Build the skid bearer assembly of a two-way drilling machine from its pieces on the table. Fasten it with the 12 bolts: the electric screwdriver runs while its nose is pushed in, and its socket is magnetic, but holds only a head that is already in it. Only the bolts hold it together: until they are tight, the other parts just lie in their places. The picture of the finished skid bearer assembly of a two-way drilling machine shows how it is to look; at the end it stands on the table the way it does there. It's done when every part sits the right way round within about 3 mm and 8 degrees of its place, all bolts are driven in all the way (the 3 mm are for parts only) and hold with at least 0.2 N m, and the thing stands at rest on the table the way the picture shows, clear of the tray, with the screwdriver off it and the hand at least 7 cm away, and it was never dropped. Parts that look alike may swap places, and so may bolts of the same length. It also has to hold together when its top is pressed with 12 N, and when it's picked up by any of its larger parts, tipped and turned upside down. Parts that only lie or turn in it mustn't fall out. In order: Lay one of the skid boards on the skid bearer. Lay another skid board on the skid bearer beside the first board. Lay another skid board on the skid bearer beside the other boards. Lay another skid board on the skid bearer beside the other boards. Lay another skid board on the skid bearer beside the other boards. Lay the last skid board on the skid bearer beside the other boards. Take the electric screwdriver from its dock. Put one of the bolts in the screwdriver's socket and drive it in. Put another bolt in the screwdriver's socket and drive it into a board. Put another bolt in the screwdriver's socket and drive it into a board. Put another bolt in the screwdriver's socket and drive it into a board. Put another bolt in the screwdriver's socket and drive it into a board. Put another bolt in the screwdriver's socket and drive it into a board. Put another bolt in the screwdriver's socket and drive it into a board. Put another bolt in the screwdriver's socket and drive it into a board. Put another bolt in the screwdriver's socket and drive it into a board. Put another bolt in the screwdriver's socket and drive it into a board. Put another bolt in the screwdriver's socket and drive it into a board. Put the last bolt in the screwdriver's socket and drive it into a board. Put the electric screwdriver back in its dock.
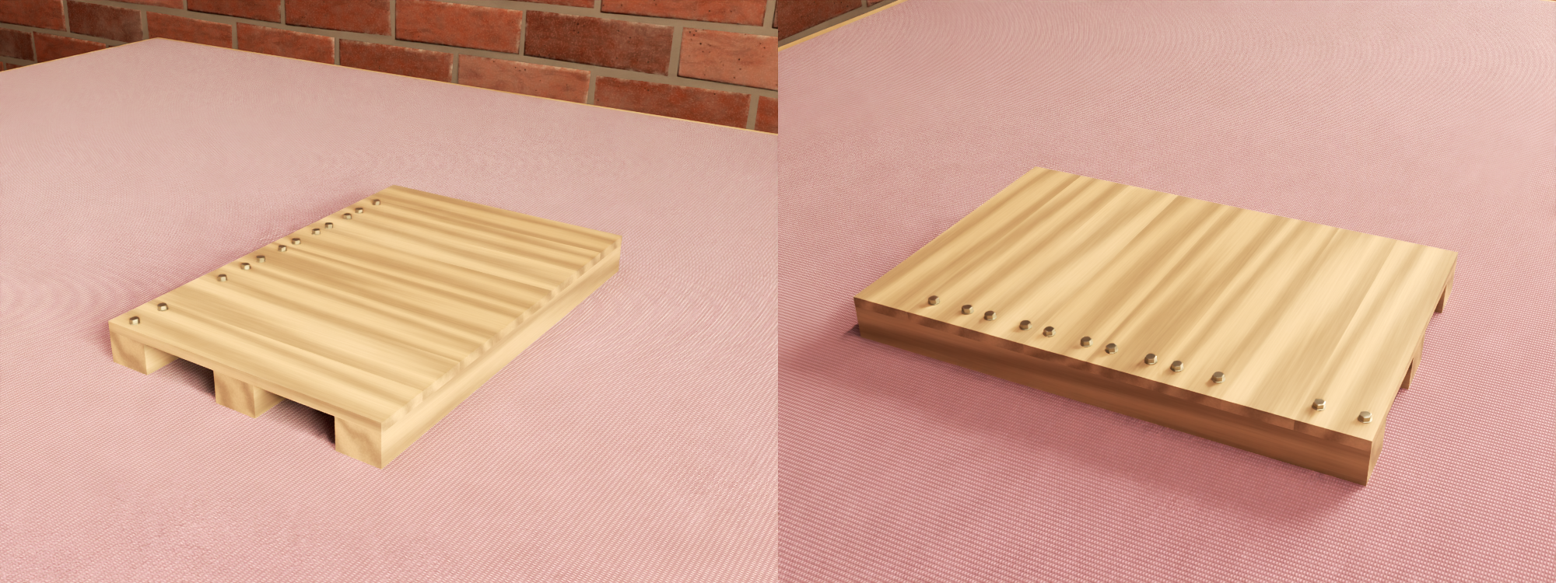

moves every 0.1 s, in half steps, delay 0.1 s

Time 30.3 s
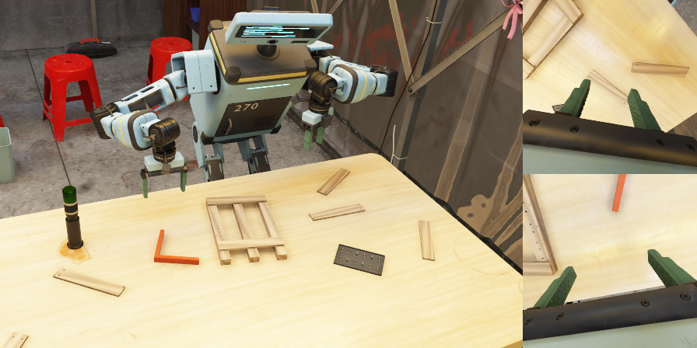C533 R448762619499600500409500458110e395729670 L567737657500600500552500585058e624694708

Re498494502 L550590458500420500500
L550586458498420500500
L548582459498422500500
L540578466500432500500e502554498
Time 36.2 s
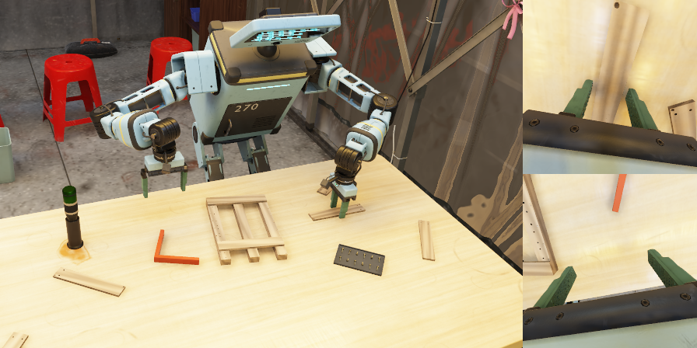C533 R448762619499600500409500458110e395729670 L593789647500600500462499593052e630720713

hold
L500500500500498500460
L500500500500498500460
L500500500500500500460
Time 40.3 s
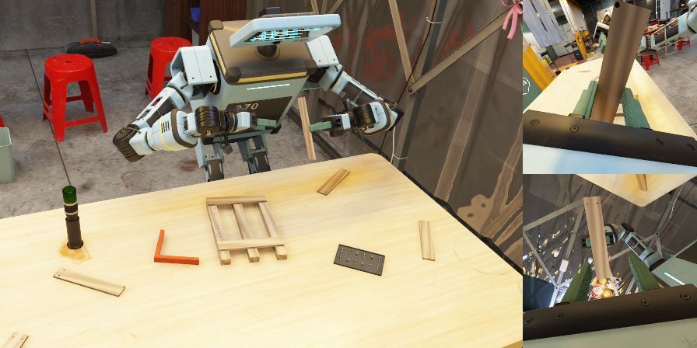C533 R529712653589518542455556570056e417740654 L557716660410504458465549580038e645740744

R532474513523504480500 L495492502
R517486506512502488500
hold
R502500501
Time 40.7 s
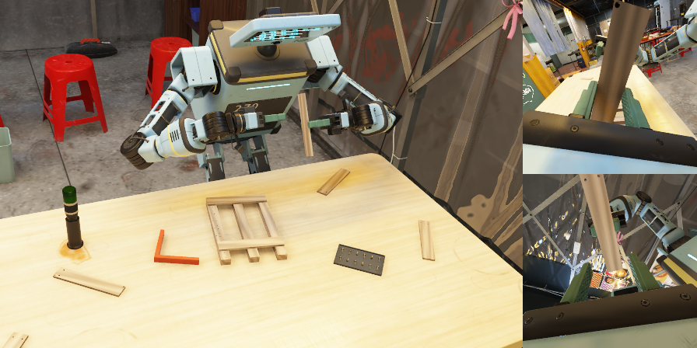C533 R535706656591500542464550579056e423747655 L556714660409500458463550578038e643743744

hold
hold
B502498500
B508493500
B517486500
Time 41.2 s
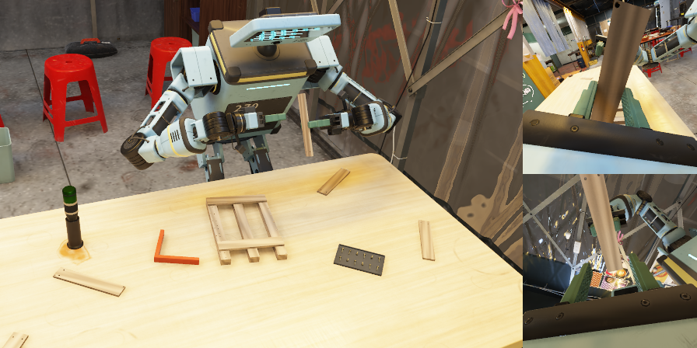C533 R535706656591500542464550579056e423747653 L556714660409500458463550578038e643743743

B526478500
B532472500
B536469500
B537468500
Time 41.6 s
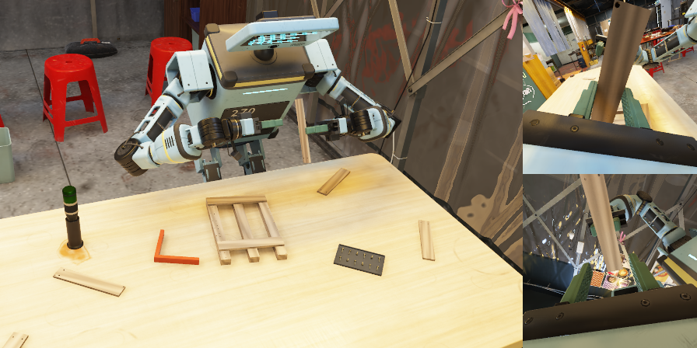C533 R531707640591500542464550579056e418747637 L552714645409500458463550578038e638743726

B536469500
B533471500
B528476500
B521482500
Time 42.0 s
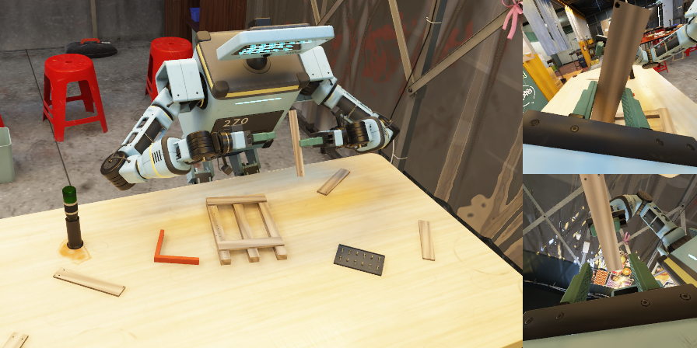C533 R526707623591500542464550579056e414747622 L546715627409500458463550578038e634743711

B513489500
hold
hold
hold
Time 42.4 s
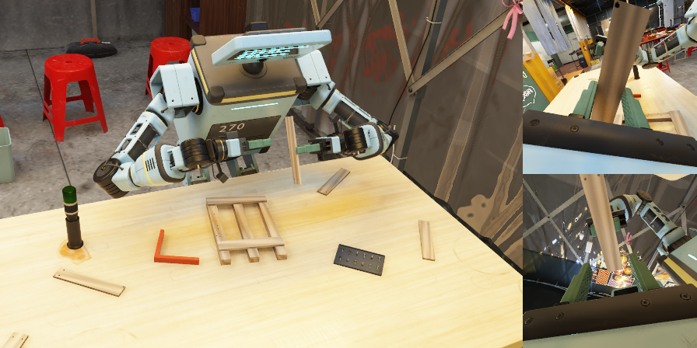C533 R523707614591500542464550579056e412747613 L544715618409500458463550579038e632743703

hold
hold
hold
hold
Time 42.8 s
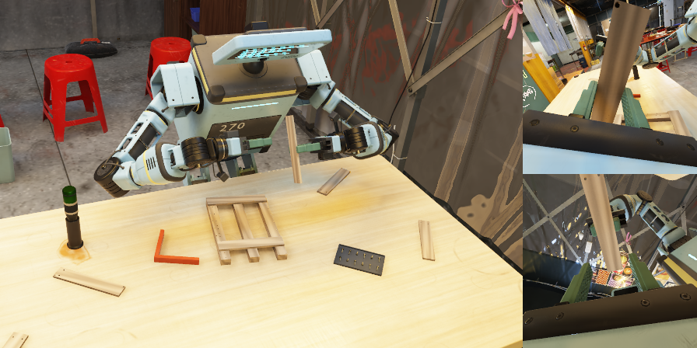C533 R524707615591500542464550579056e412747614 L544715619409500458463550578038e632743704

hold
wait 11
R502500501500500500496
R511500505
R523498513
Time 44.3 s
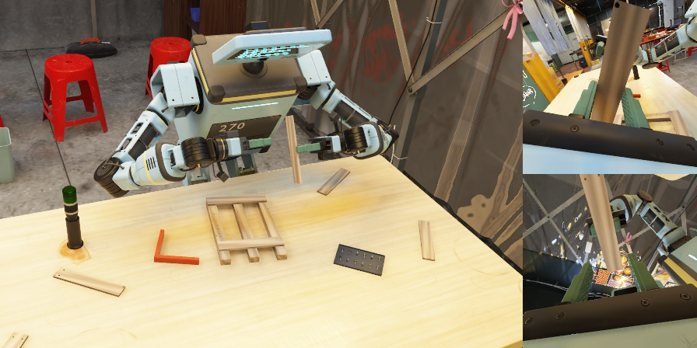C533 R524707615591500542464550579052e412747614 L544714619409500458463550578038e632743703

R539498520
R553496524
R556496526500498500500
R552498526
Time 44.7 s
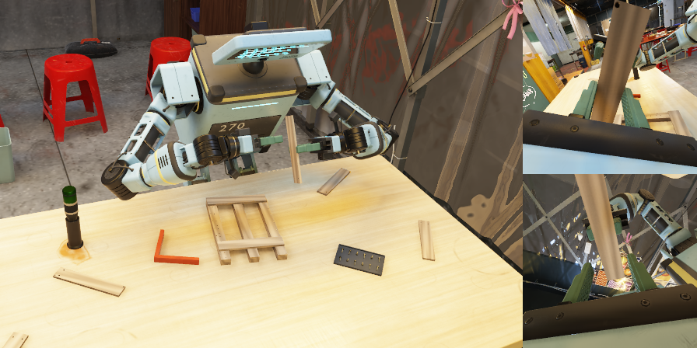C533 R535706621591500542463550578052e421747609 L544714619409500458463550578038e632743703

R541500521
R530500516
R518500508
R510500502
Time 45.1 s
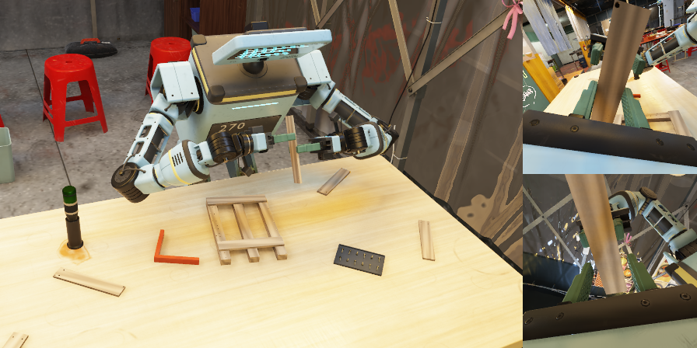C533 R542706624590500543463550578052e426746607 L544714619409500458463550578038e632743703

R504500500
hold
hold
R500500500500500500460
R500500500500500500460
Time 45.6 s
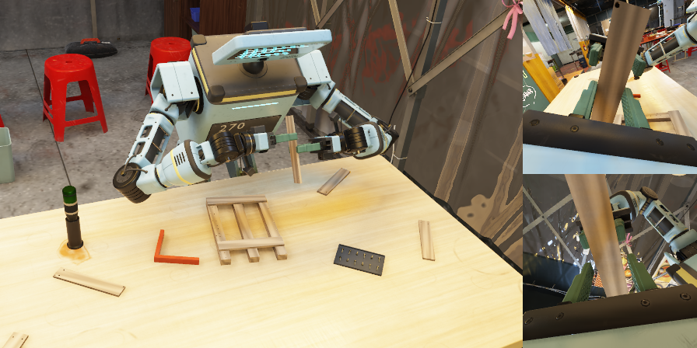C533 R543706624591500542463550578052e427746607 L544714619409500458463550578038e632743703

R500500500500500500460
R500500500500500500461
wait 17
L500500500500500500514
hold
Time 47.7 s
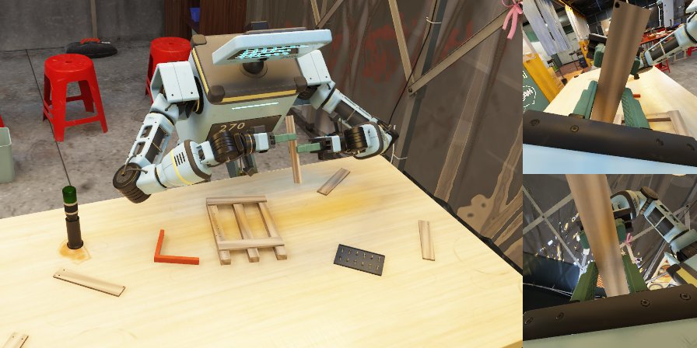C533 R543706624591500542463550578038e427746607 L544714619409500458463550578038e632743703

hold
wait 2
R498500499
L502500501
R492502494498500504500 L509502504501500498500
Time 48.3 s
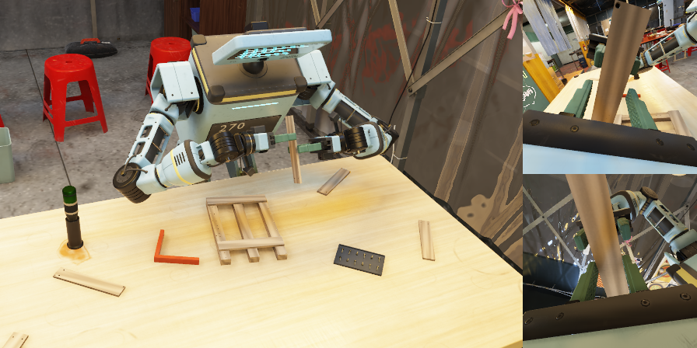C533 R542706624591500542463550578038e427746607 L544714619409500458463550578052e632743703

R484510486498500510500 L521504507503500495506
R481528478496502527500 L538512509508500484500
R481550469495504544500 L556524508513500471500
R482576454491506566500 L574538508521500455500
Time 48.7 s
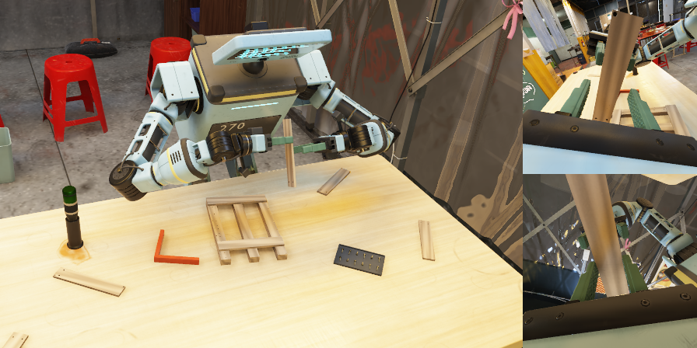C533 R540709621590510542459548578038e424743606 L549716620410506458466550580058e634740706

R482596443487510584500 L589548508527500442500
R482604439485516594500 L601554510531500433500
R484608440480522599500 L606556510531502428500
R484606440475526596500 L606554510528508425500
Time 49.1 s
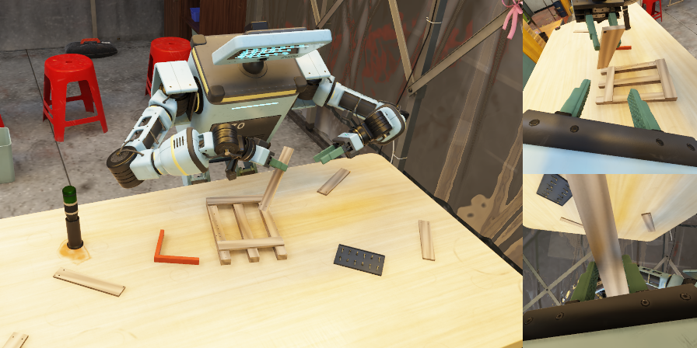C533 R536728610572561533443524579038e426726600 L567726622421549463486544589058e640725709

R485602438473528591500 L606552510523516422500e496440465
R485598438476530579500 L609550511519530421500
R488594439479532563500e580480498 L612550510517542422500
R491594443486530540500 L611548508512550431500
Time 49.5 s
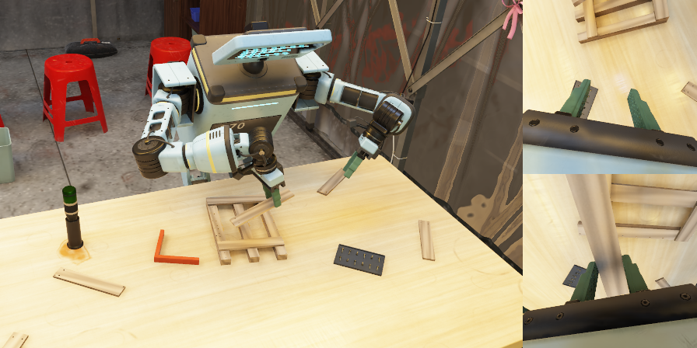C533 R532753595515599507455501589038e450714595 L594738625464592485524524594058e639711701

R494592446492528523500 L608542506511556443500
R496582461496524509500 L602542503507560461500
R500564471497518501500 L598540502504560478500
R503544484500510500500 L596540503503560488500
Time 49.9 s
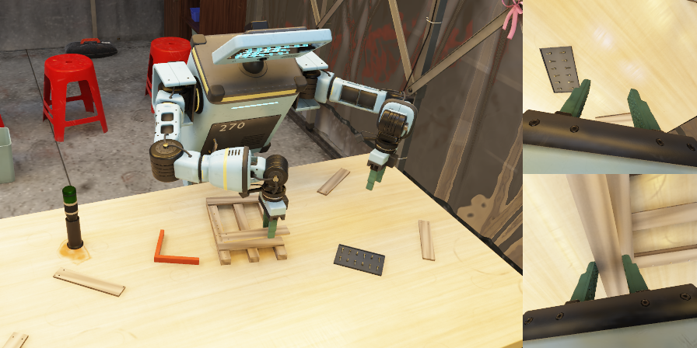C533 R530771584500600500474500597038e454720596 L618747626497600499565503576058e639710700

R502528492500504500500 L592540501500560496500e507506519
R501514498 L594542502498560499500
L595542504498558499500
L595542504500558500500
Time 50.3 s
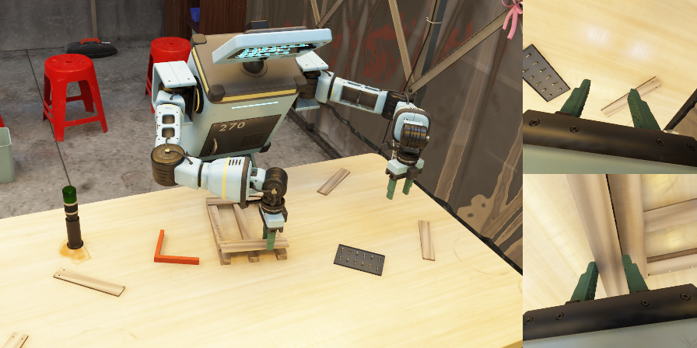C533 R530776582500600500477500597038e455722597 L638756627499600500592501540058e640712704

L595542504500558500500
L585538502499554497500
L572532502499546497500
L548522500498532499500
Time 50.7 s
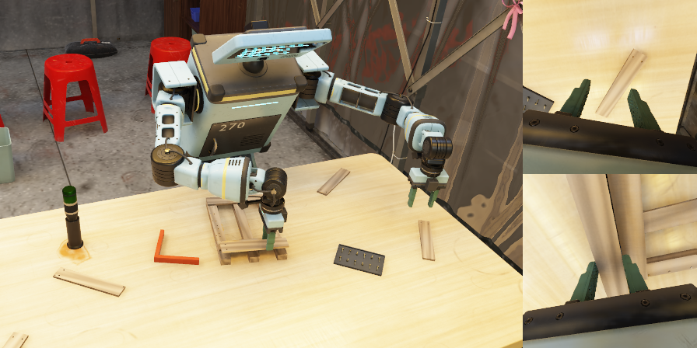C533 R530776582500600500477500597038e454722597 L656764628499600500600501504058e640714703

L531514499498522499500
L516506499
hold
L500498500500500500500
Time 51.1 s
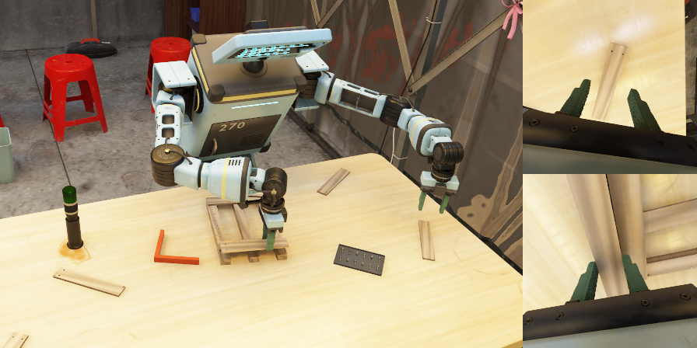C533 R530776582500600500477500597038e454722597 L664767628500600499599500487058e639715701

hold
hold
hold
hold
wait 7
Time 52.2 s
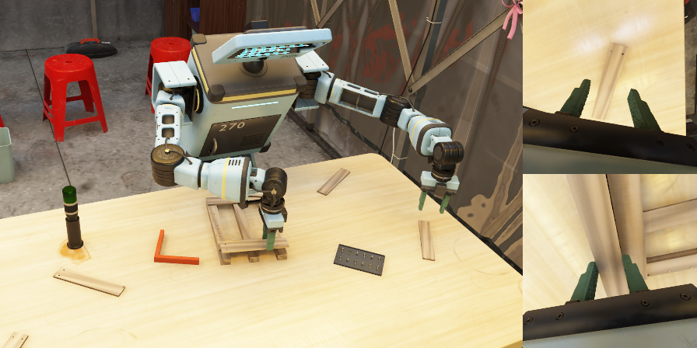C533 R530776583500600500477500597038e455722597 L664767628500600499599500487058e639715701

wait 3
R500506500
R500516500
R500524500
R500524500
R499518502
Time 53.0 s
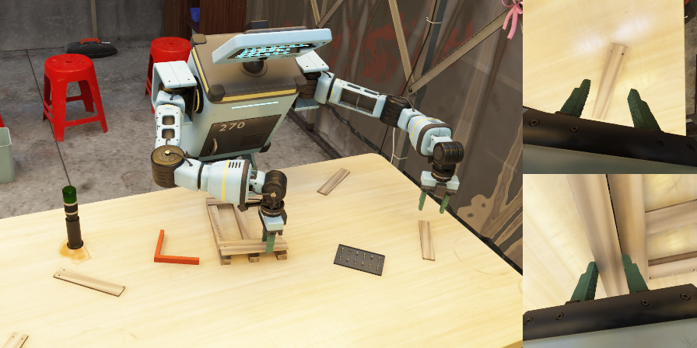C533 R530779582500600500477500597038e455723597 L664767628500600499599500487058e639715701

R498510504502500501500
R498504504506500501500
R501504503510500502500e507496499
R501504503512500503500 Le501494498
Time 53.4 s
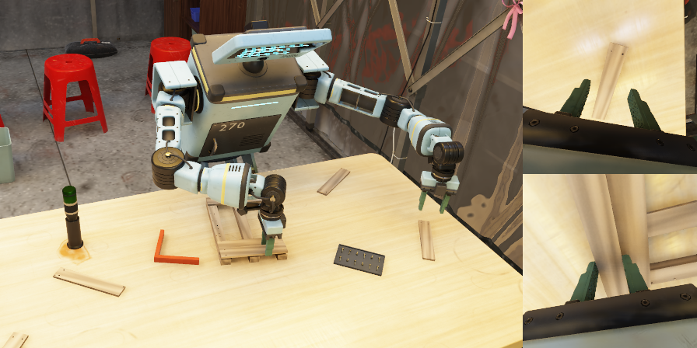C533 R530782583500600502477498597038e455725597 L664767628500600499599500487058e639715701

R499500502510500502500 L500500500
R500500500506500501500
hold
hold
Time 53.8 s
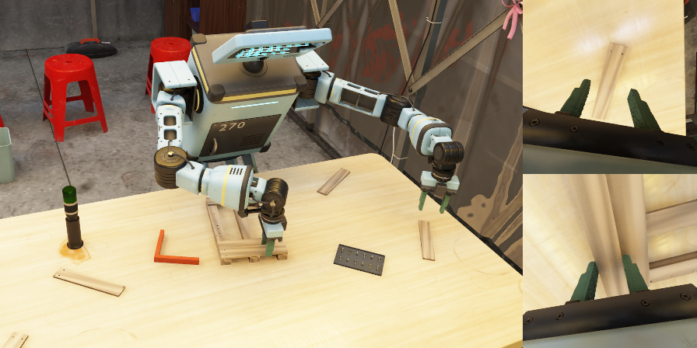C533 R530783583498600509477491597038e457724597 L664767628500600499599500487058e639714701

hold
hold
R500500500502500501515
R500500500502500501507
hold
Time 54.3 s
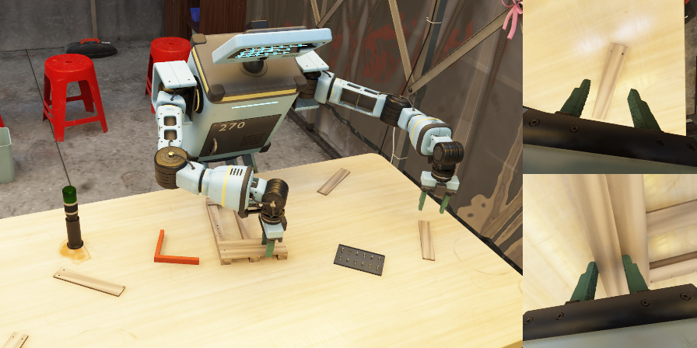C533 R530783583498600509477490597045e457724597 L664767628500600499599500487058e639714701

hold
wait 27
R499500502
R498500504
R498500504
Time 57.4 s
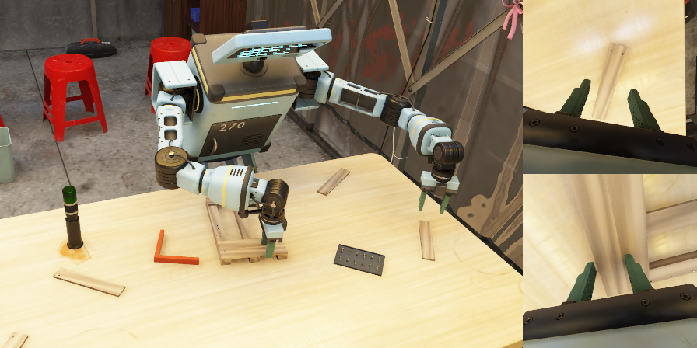C533 R530783583498600510477490597045e457724597 L664767628500600499599500487058e639714701

R498500504
R498502504
hold
hold
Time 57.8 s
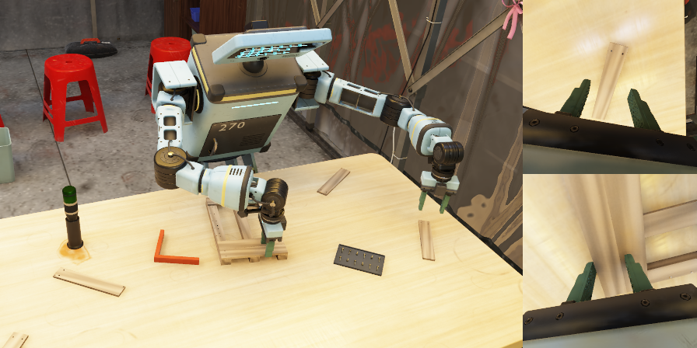C533 R530783584498600509478490597045e456724597 L664767628500600499599500487058e639714701

R500500500
R501500498
hold
hold
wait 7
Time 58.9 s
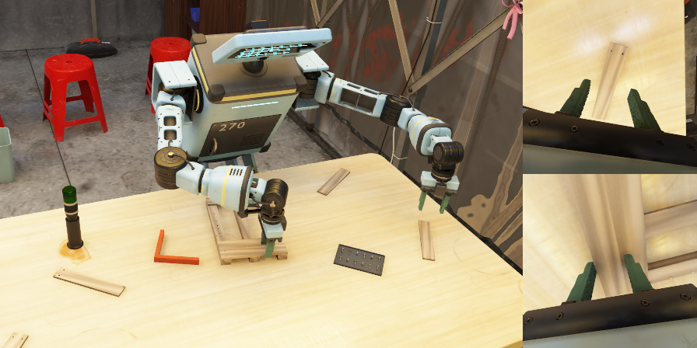C533 R530783584498600510478490597045e456724597 L664767628500600499599500487058e639714701

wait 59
R500498500 L500502500500500500494
R498492499 L501512498
R496486500 L501524498500502500500
R484478501498498499500 L502542496500504500504
R468470503498496499500 L504558495
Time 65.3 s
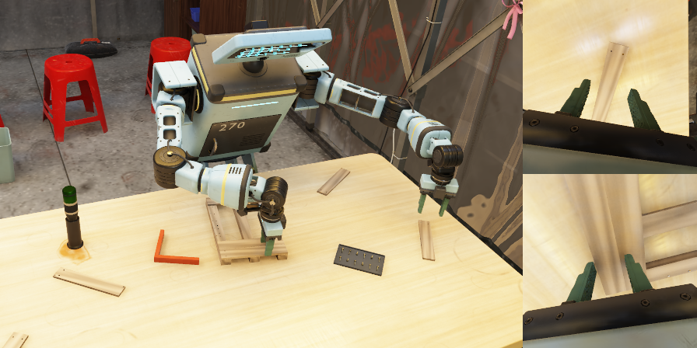C533 R528780584498600509477491597045e454723597 L664772627499600500599501485052e638717700

R449468505498492499500 L504564495500502500500
R433470506498490499500 L501562498
R419472509498488499500 L500550500501502498500
R409476511496486498500 L500536500
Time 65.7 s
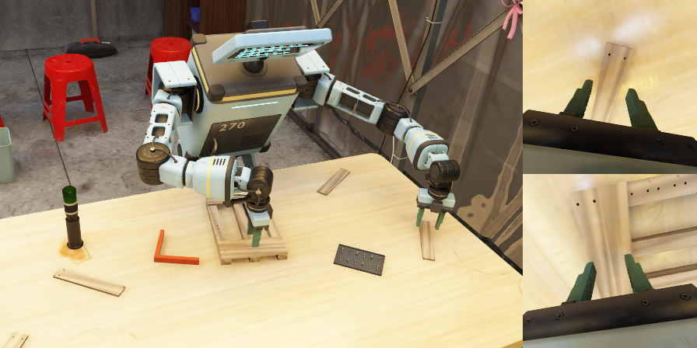C533 R517774585498600507471493596045e444721596 L665784627499600500599501484052e637721699

R406478513496484498500 L501522498
R406480513498486499500e406482518 L500512500
R406478513498486499500 L500506500e504496502
R407476514496486498500 L502502501500500500460
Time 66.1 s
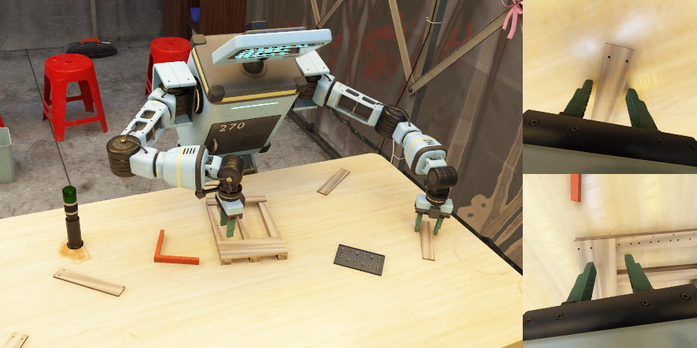C533 R496769587499600504461496592045e424718599 L665789627500600500599500484052e636724698

R408476512496484498500 L500496500499500502460
R407480510497486501500 L497500501500500500460
R416482510497488501500 L500500500500500500490
R430484509498490499500 L500500500500500500490
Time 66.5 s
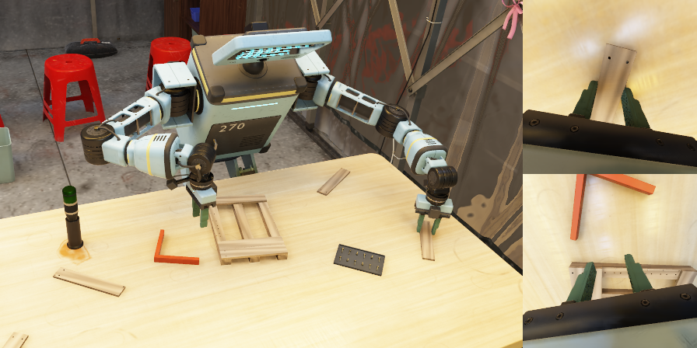C533 R476764590500600501451499587045e404715607 L665789627500600500599500484038e637723698

R448488507500492500500 L500500500500500500490
R468494503500494500500
R486498502
hold
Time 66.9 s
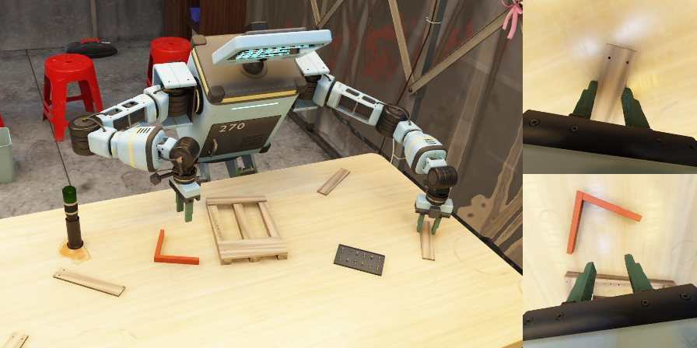C533 R466762591501600500446500584045e393713615 L665789627500600500599500484038e636723698

hold
hold
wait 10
R500498500500494500513 L500496500
R503498503500482500500 L501488498
